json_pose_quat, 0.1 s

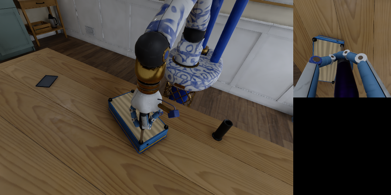R 593 18 197, 2 3 -100, 74 -67 -1, 23, tips 0 -17 145, 11 -14 138, 0 24 142. Base. Camera 854 129 577, -67 -30 -68, -48 87 9
{"arm": {"position": [0.593, 0.018, 0.197], "rotation": [0.010, -0.914, -0.405, -0.014], "gripper": 0.023, "thumb": [0.000, -0.017, 0.145], "index": [0.011, -0.014, 0.138], "middle": [0.000, 0.024, 0.142]}, "base": [0.000, 0.000, 0.000]}

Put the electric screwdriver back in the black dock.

{"arm": {"position": [0.592, 0.018, 0.212], "rotation": [0.005, -0.914, -0.405, -0.012], "gripper": 0.008, "thumb": [0.000, 0.003, 0.134], "index": [-0.008, -0.005, 0.131], "middle": [0.011, -0.007, 0.128]}}
